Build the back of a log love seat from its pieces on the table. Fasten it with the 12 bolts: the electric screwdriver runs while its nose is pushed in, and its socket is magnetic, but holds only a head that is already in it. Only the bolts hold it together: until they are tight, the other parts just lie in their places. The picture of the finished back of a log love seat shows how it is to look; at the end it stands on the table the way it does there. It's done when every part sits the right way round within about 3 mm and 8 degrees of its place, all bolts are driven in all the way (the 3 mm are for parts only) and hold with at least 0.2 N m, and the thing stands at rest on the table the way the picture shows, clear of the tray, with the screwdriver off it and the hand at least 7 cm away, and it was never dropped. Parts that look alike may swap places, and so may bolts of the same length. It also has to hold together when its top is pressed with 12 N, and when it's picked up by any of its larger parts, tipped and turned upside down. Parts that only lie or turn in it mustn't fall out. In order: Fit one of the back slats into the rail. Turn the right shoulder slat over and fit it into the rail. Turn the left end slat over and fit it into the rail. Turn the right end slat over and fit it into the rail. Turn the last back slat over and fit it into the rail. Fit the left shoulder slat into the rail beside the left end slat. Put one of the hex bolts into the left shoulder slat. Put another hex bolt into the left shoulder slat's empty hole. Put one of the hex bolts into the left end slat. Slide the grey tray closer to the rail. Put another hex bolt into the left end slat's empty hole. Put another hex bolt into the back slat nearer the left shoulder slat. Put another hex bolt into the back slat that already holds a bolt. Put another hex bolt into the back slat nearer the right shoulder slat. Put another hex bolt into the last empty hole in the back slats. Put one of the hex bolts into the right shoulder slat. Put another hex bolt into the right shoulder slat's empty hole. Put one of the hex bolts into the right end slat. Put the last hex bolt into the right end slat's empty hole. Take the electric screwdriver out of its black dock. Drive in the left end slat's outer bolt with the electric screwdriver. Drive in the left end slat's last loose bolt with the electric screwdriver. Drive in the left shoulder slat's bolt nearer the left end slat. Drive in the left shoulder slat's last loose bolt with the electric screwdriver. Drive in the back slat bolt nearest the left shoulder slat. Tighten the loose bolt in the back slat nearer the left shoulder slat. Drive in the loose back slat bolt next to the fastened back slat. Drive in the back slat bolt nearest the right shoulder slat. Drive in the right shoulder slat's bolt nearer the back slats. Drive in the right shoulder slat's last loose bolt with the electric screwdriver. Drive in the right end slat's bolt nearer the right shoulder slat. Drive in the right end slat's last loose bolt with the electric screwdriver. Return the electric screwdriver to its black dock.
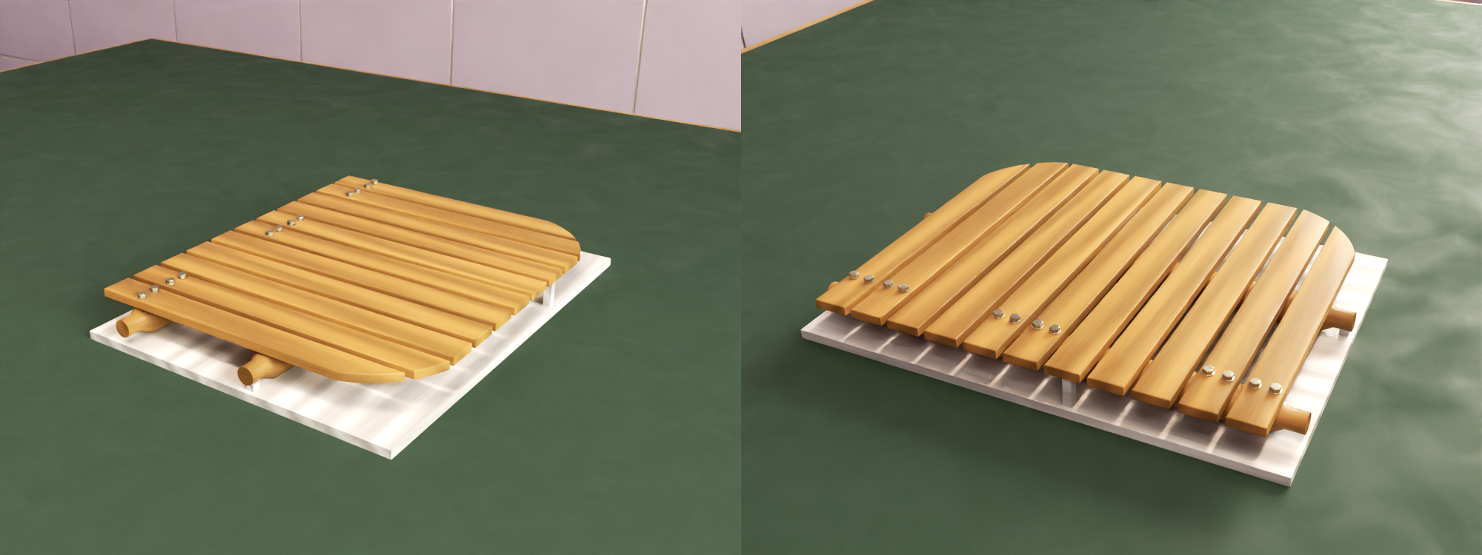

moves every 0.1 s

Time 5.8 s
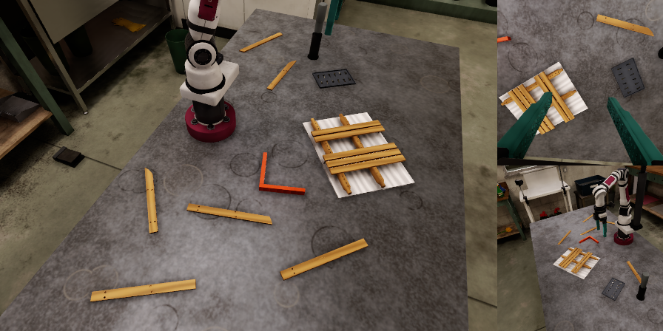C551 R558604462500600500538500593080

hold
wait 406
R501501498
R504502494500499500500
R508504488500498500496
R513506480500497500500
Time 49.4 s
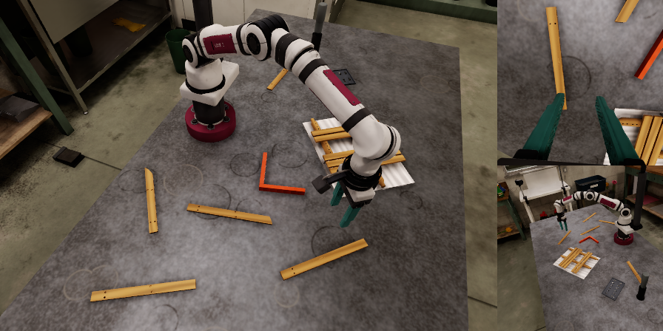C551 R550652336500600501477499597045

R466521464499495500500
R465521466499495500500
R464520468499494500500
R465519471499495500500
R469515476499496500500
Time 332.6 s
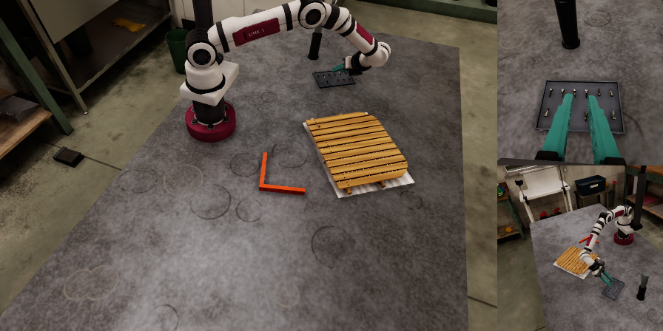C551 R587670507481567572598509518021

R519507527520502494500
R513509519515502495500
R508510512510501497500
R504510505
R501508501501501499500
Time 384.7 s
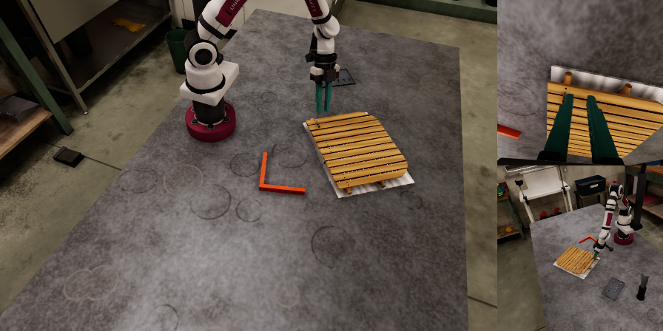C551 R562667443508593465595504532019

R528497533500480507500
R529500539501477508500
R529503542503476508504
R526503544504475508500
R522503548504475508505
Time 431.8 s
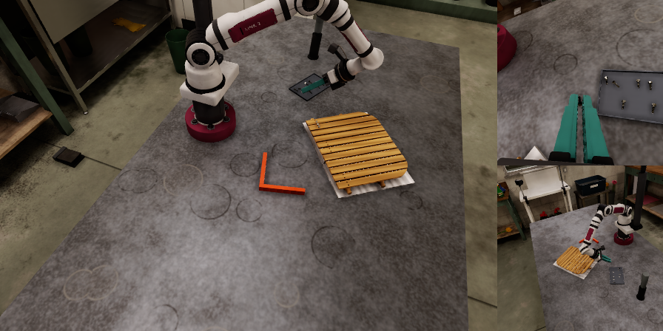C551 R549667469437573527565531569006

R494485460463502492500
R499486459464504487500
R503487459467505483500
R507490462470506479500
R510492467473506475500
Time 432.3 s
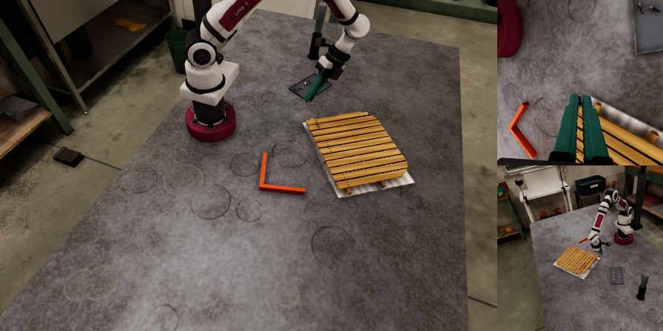C551 R550661448463591481583542537006

R513498474479506471500
R514504482485506470500
R512510490490505474500
R510514496495503479500
R507516500498501485500
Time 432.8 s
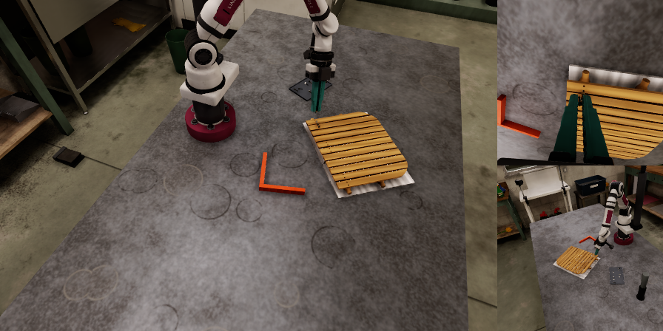C551 R556665441503593463597506523006

R503515502500501491500
R501511502
R500507501
hold
hold
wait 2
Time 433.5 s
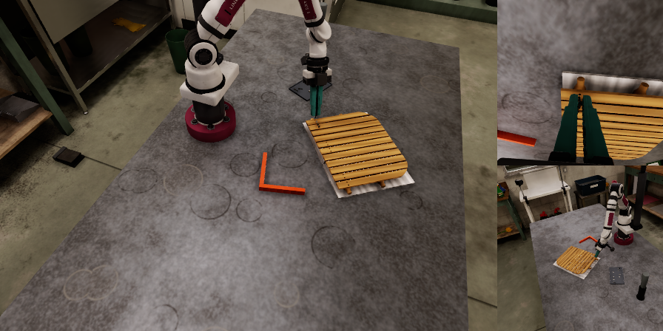C551 R556669442508593463598501522006

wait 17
R500501499
R501502499
R501503499
R500504499
R500503499
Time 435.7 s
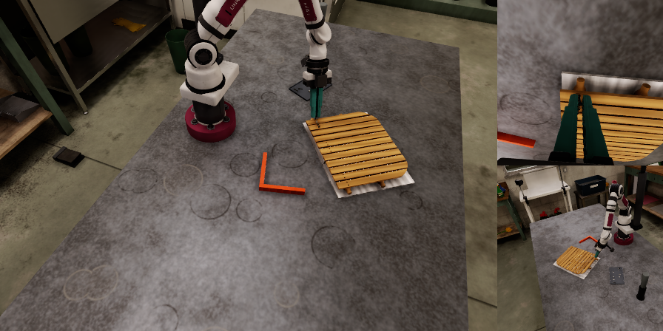C551 R556671441508593463598501522006

R500502500
R500502500
R500502500
R500502500
R500502500
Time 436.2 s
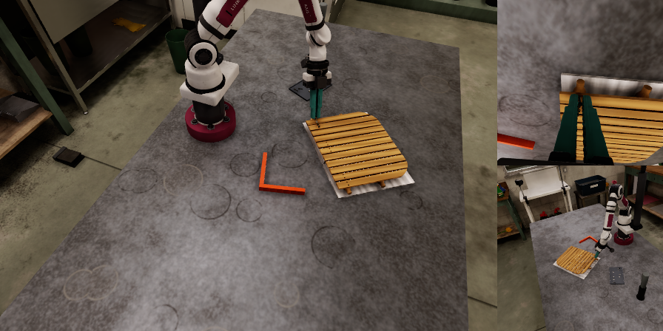C551 R556672441508593463598501522006

hold
hold
hold
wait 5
R500501501
hold
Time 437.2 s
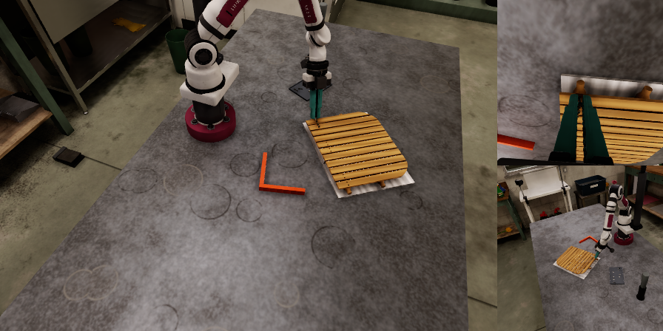C551 R556672441508593463598501522006

R500501501
hold
R500501500
hold
hold
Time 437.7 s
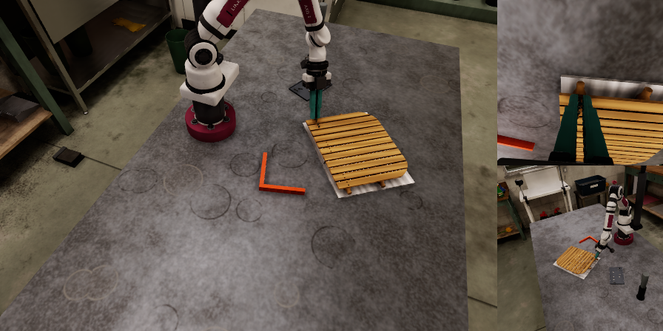C551 R556673442508593463598501522006

hold
hold
hold
hold
hold
hold
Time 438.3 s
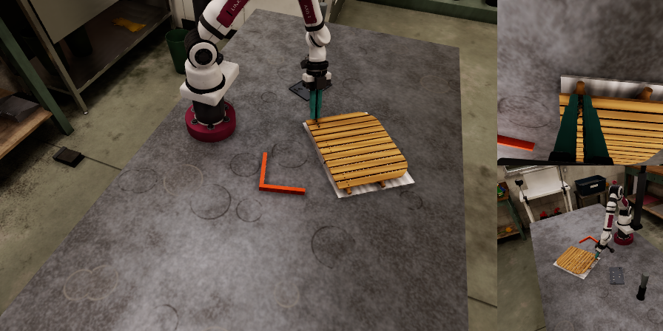C551 R556673442508593463598501522006

hold
hold
hold
hold
hold
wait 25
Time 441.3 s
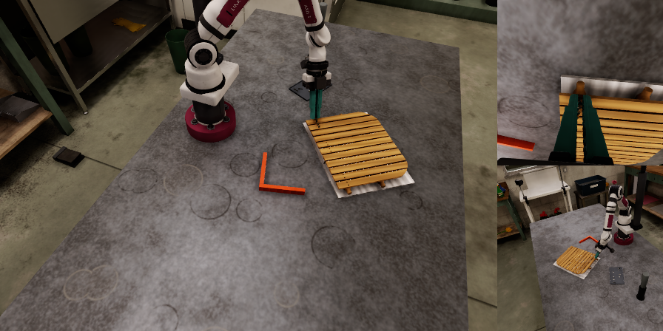C551 R556673442508593463598501522006

hold
hold
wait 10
R500500500500500500508
hold
hold
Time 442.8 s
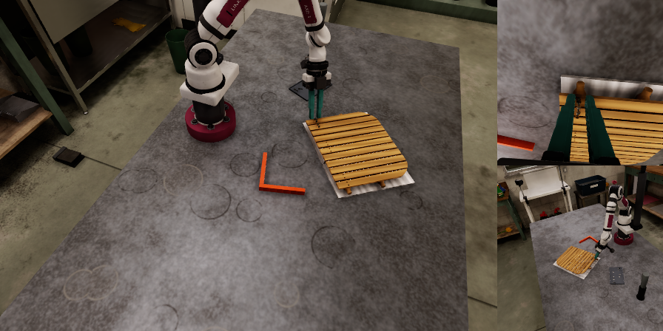C551 R556673442508593463598501522014

hold
R500499500
R500496501
R500493501500498500500
R500490502499495502500
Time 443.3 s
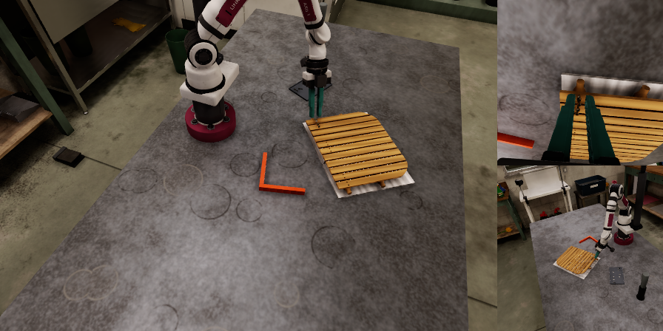C551 R556670442508593463597501524014

R500489503497491504500
R501489505496485506500
R502491507494478509500
R502495510492471513500
R502498512491468515500
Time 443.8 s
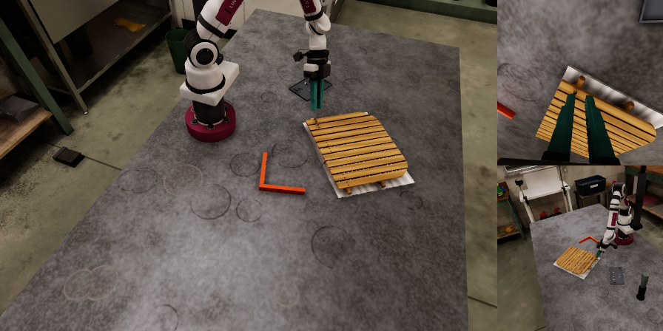C551 R557666446508590457578521559014

R502500512490466515500
R503500513490466516504
R502500514490466517500
R502499514490466517500
R502500514489466517497
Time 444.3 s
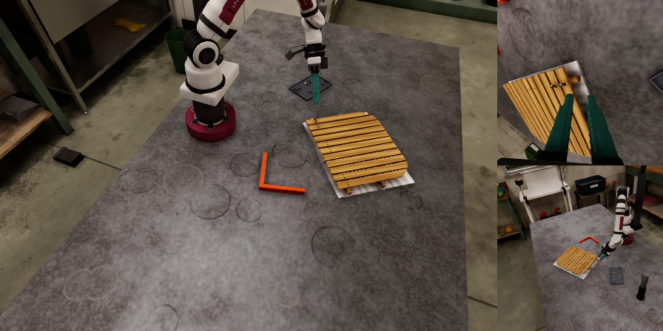C551 R558666453513584447518551584018

R503500515488467517500
R502500515488468517500
R503500515487468517500
R502501516486468518500
R502501517486468518500
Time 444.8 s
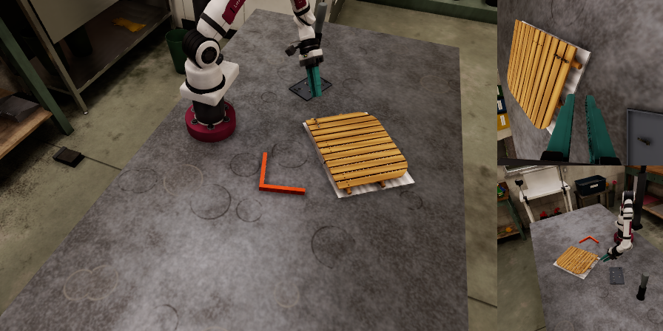C551 R558666462522575437452564560015

R501502517486469519500
R501502518485470519500
R501502519484470518500
R501502519483470518500
R500502520482470519500
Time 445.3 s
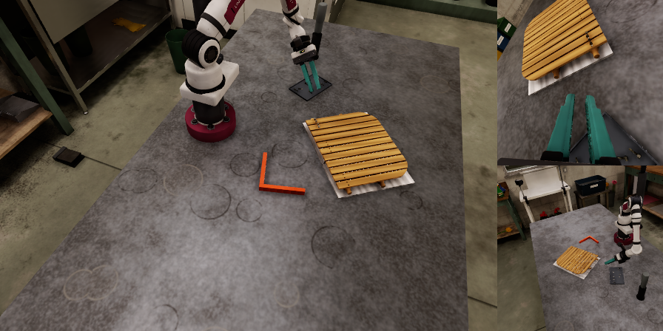C551 R559667472535565432412548501015

R499503521482471519500
R498504521481472518500
R498505520481474517500
R498509517483478515500
R499512515487482512500
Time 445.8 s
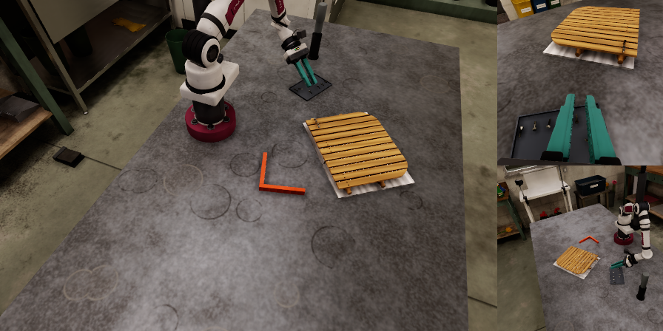C551 R558670482548555432415510448015

R499513511491487508500
R499512507494492505500
R499510503
R500507501500499501500
hold
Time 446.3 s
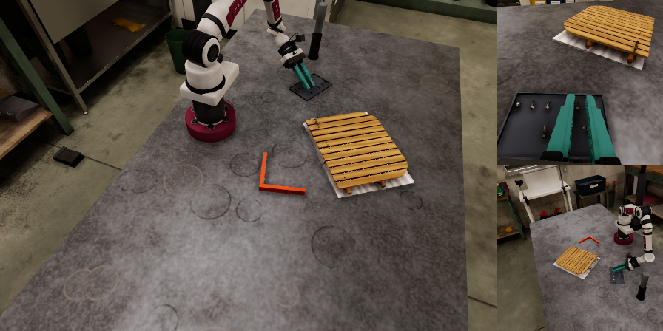C551 R557675485551553432420500439015

hold
R500500499
hold
hold
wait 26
R500500500500500500497
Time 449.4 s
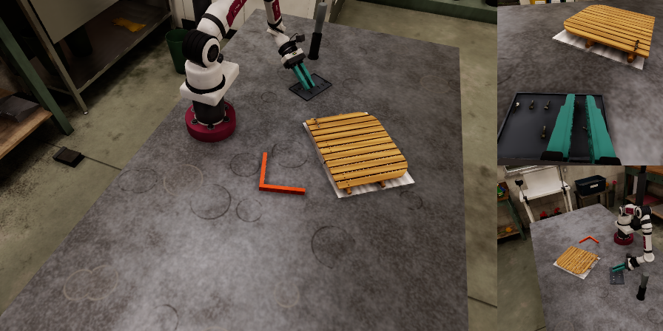C551 R557676484551553433420500439015

R500501501500501500507
R501503501
R502506501500502500500
R502508501500502500500
R501507501
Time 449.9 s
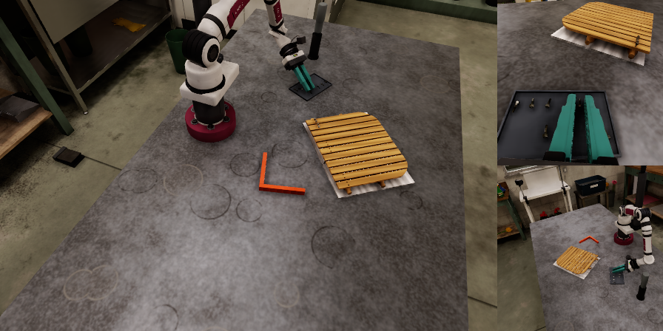C551 R558678485549553431419500442012

R500505500500501500500
R500504500
hold
hold
R500502500
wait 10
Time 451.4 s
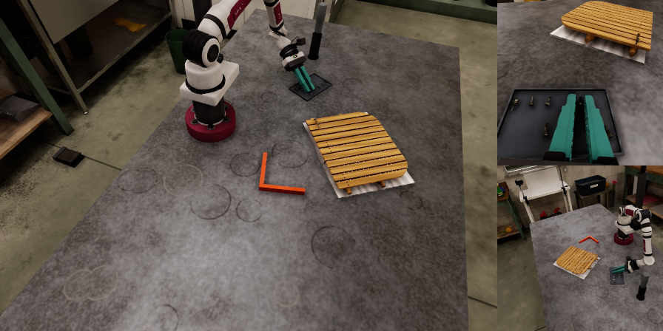C551 R558679485549553430418500443012

R500502500500500500497
hold
hold
R500502500501499501497
hold
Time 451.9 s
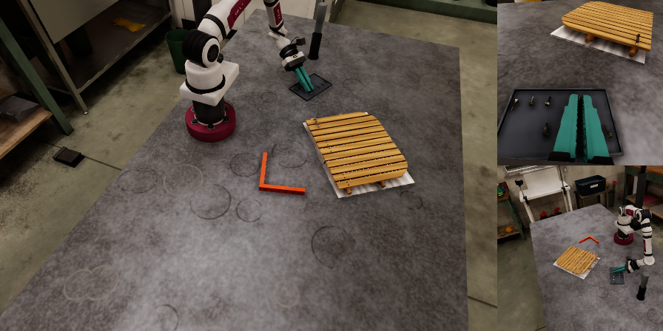C551 R558679485549552431418500442006

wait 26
R501501500
R501499500
R501496500
R500490498500501501500
R500486494500502502500
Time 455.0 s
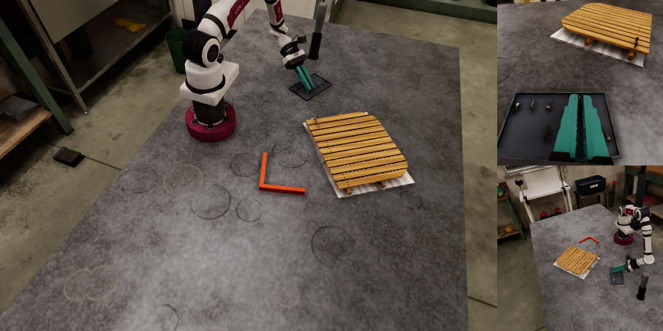C551 R558676484548553430418499443006

R500484486500505506500
R499482478500508509500
R498482469501511513500
R496483461502513517500
R494485457505515520500
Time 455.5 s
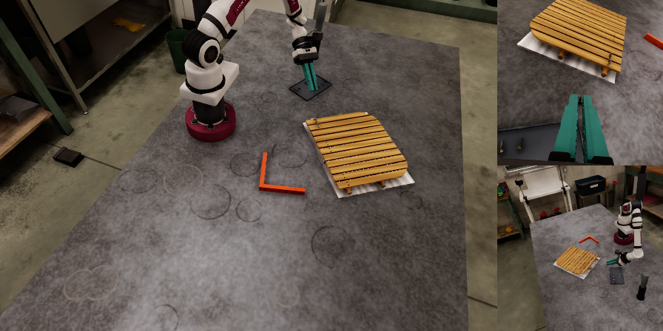C551 R557667469521564426411481458006

R492486456508517522500
R490489456512518523500
R489491458517517522500
R491493461522516519500
R494494463526516516500
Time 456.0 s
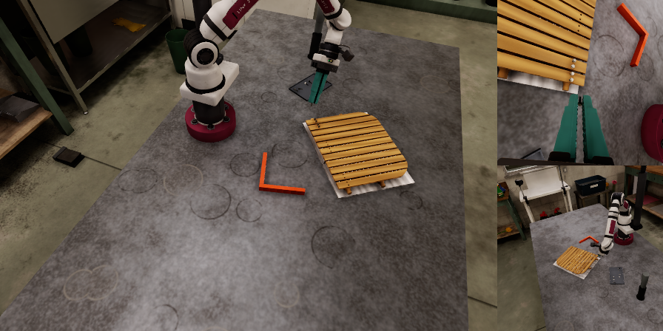C551 R553662448476582447413458473006

R498496466528514511500
R503498467530513505500
R508500466531512498500
R512501465529510493500
R515502464526509488500
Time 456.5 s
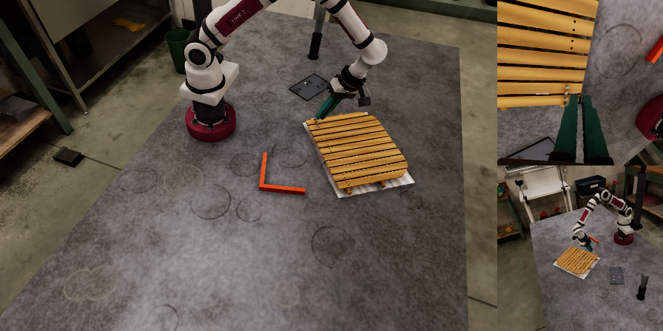C551 R556661427468594512408472472006

R516504465522508485500
R515507469516506486500
R512510475510504488500
R507511483505503492500
R503511490502502495500
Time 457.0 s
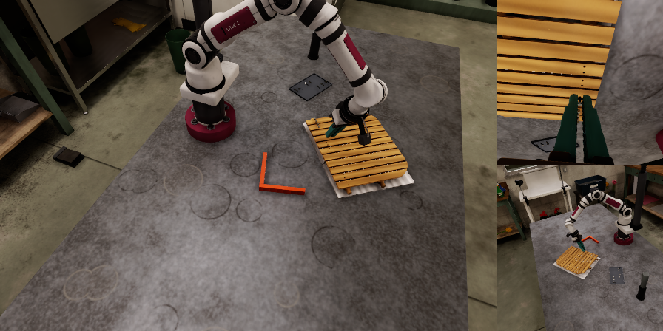C551 R562666414490593536402498478006

R501509496
R500506500500500499500
R500503501
hold
hold
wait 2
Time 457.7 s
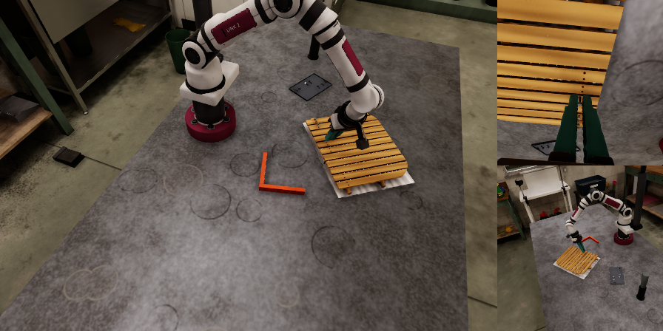C551 R562668413492593536402500478006

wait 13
R500501500
R499503500
R499504500
R499505500
R499505500
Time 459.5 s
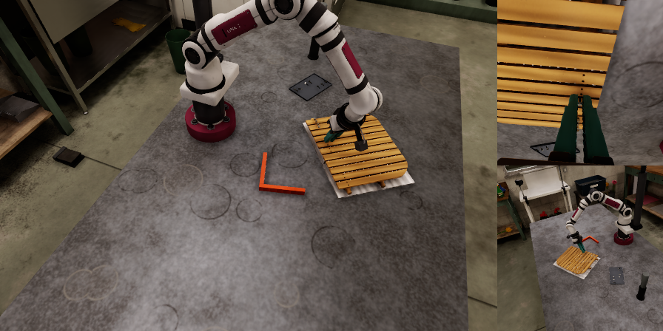C551 R562670413492593537402500478006

R499504500
hold
R500502500
R500502500
R500502500
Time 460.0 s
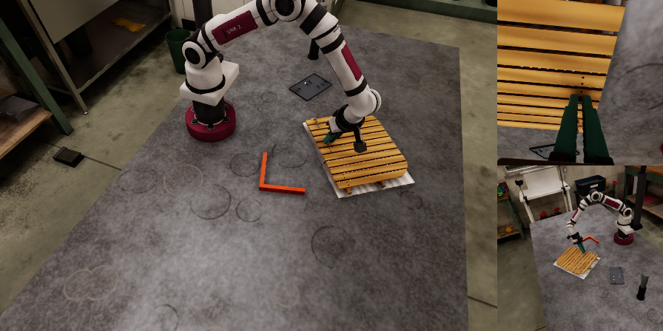C551 R562671413492593536402500478006

R500502500
R500502500
hold
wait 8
R500501499
hold
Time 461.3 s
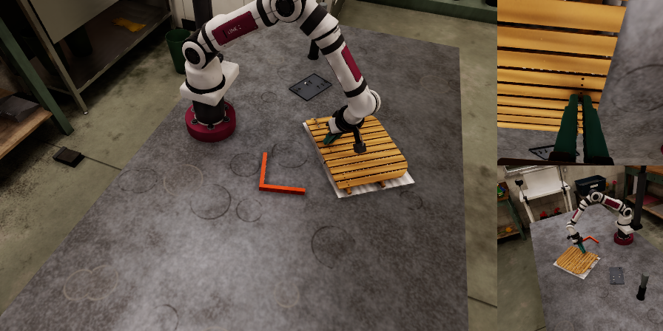C551 R562672413492593536402500478006

R500501500
hold
hold
hold
hold
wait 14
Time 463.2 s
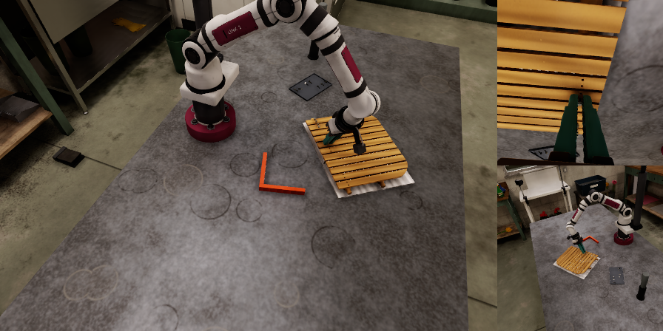C551 R562672413492593536402500478006

hold
hold
hold
hold
hold
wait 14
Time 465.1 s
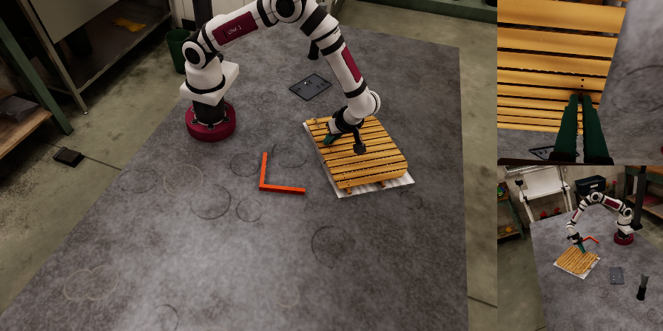C551 R562672413492593536402500478006

hold
hold
hold
hold
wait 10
R500500500500500500508
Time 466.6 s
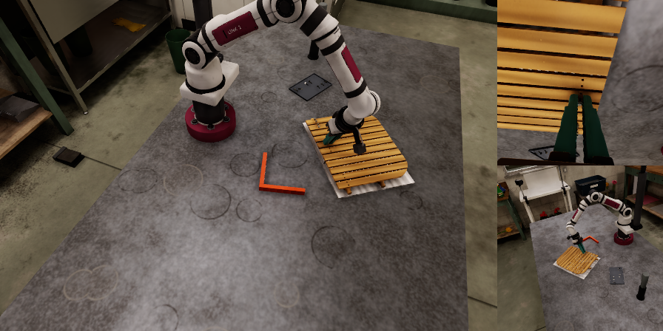C551 R562672413492593536402500478006

hold
hold
hold
R499499500
R499496500
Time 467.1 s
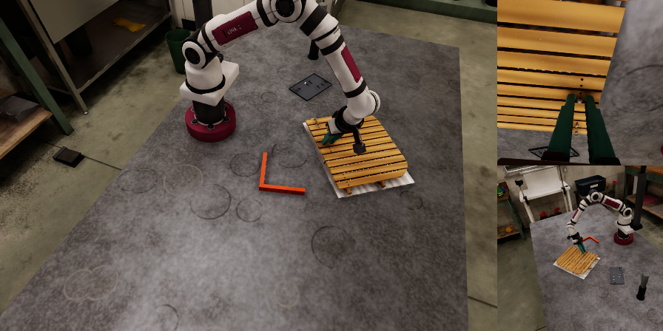C551 R561672413492593536402500478014

R500492503499499501500
R500489507498497503500
R499487514495494506500
R498486522491491509500
R497488531486488511500
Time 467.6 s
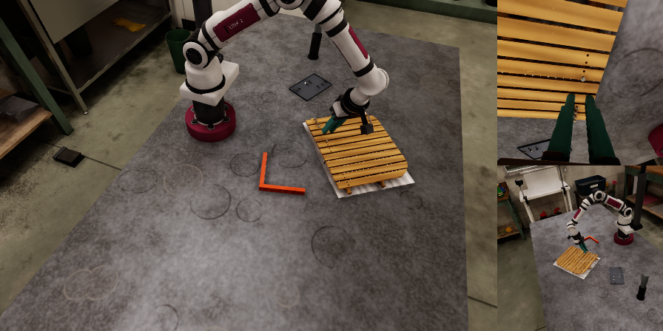C551 R561665421479595525406487468014

R497491537481484512500
R497494540476483510504
R497498542472483506500
R499501543470484500500
R501503542469485494500
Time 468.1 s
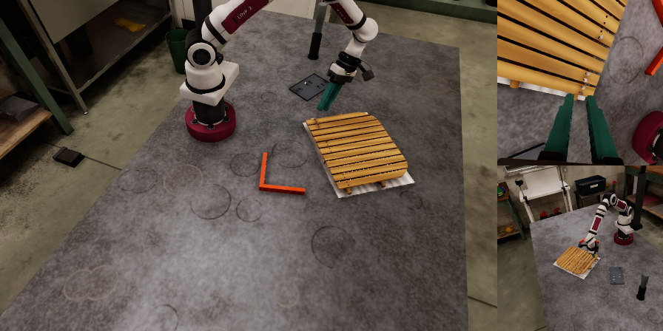C551 R560664444470590468420458457018

R504505542471487487500
R507506544474488481500
R509506547479489478503
R510505548483491476500
R510505549488492475497
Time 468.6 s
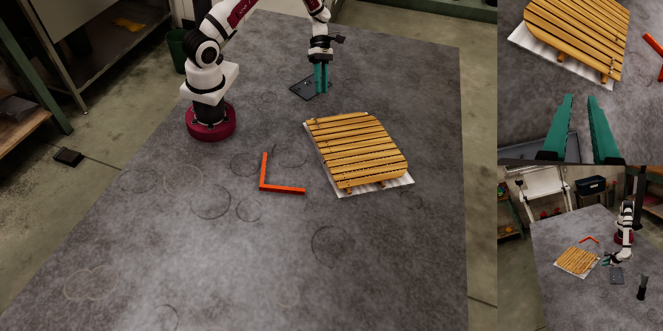C551 R564666469511570429415470457021

R509506551492492475500
R507508548495492477500
R506510541497493481500
R505512531499495486500
R503513521500497490500
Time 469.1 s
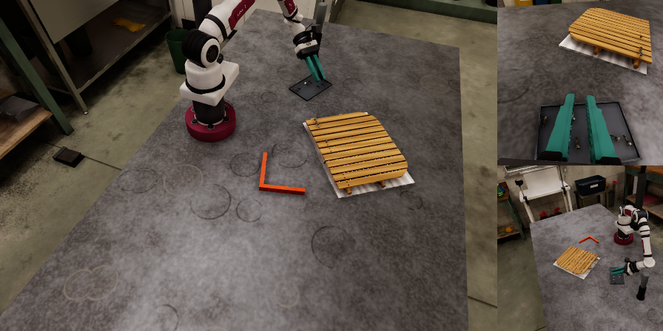C551 R567671490541555427414495449016

R501512511501498494500
R501510504
R500507501
hold
hold
hold
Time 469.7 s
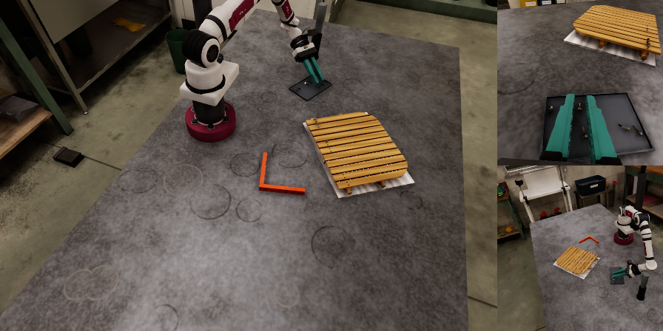C551 R567675493545553428415500447016

hold
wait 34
R500501500500500500497
R500504500
R500507500
R499509499
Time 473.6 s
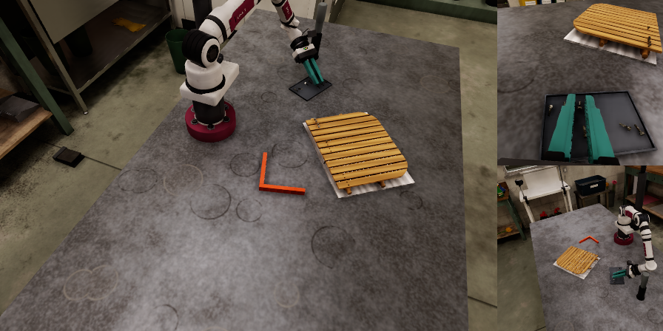C551 R567677493545553428415500447013

R499509499
R500506500
R500503500500500500503
hold
R500501500500500500497
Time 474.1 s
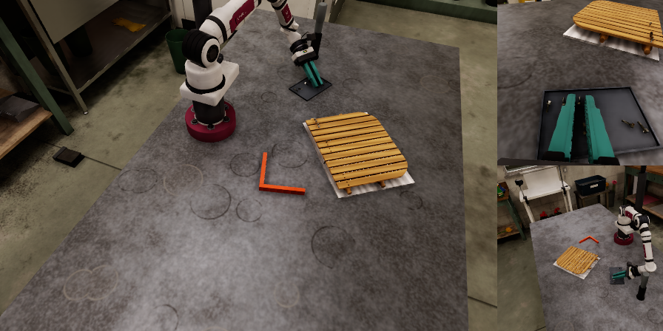C551 R567679492545553428415500447016

R500501500500500500497
hold
R500501500500500500497
hold
R500501500501500501497
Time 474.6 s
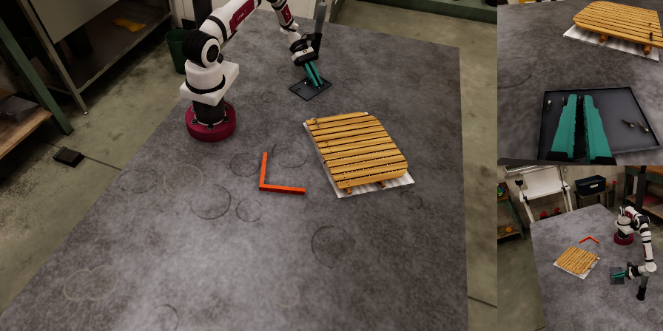C551 R567679493545552428415500447007

R500501500501500501497
R500501500500500500500
hold
hold
hold
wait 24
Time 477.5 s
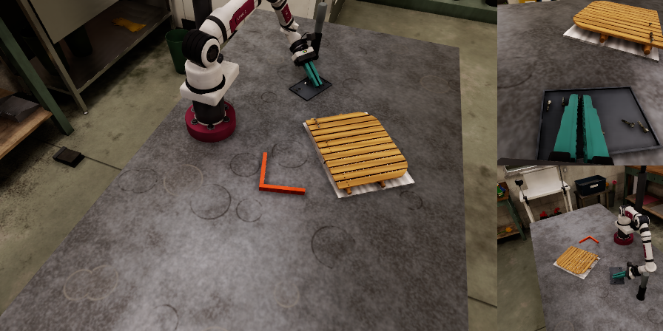C551 R567679493545553428415500447006

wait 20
R500500500
R500497499
R500492497500500501500
R499488494500501502500
R498485488501501506500
R498484479501502510500
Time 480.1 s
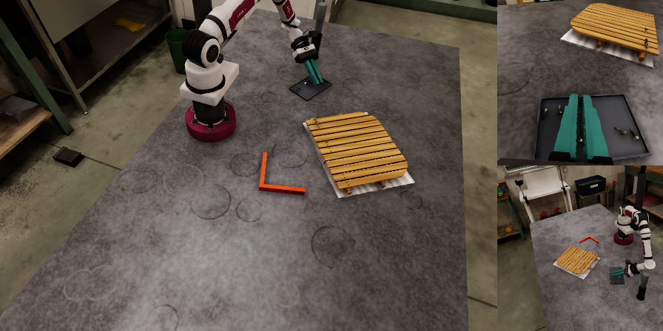C551 R566675490542555428415497448006

R497486469501503514500
R495488461502504519500
R493490455505505523500
R491492452508505526500
R489492450511506527500
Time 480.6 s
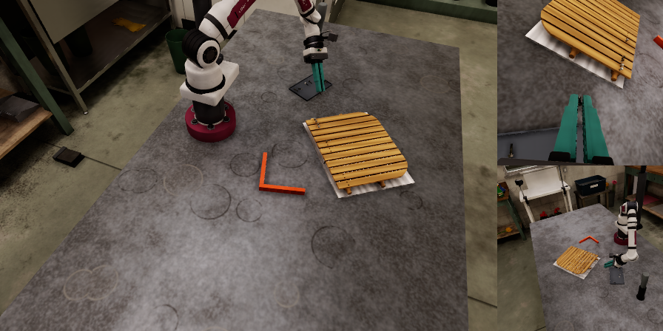C551 R563668468514572432418470451006

R488491450515508526500
R490491453520510524500
R493492456524512521500
R496493458527513516500
R499493458529515510500
